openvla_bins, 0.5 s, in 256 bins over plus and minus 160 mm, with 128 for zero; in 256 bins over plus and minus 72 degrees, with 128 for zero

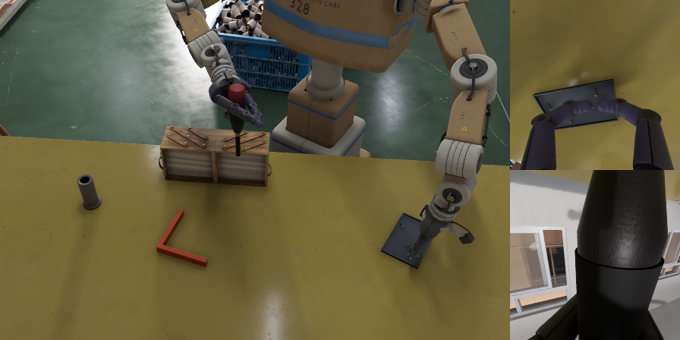R -26 -100 1048, 27 67 -69, 96 -19 20, 0, tips 0 24 142, 0 31 157. L 399 189 1223, -9 66 74, -68 51 -53, 6, tips 0 11 130, 0 -11 130. Base. Camera 1781, 1 -71 -70

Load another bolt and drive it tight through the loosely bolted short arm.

128 128 128 128 128 128 0 128 128 128 128 128 128 130 131 130 128 129 128 13 128 128 128 128 128 128 128 128 128
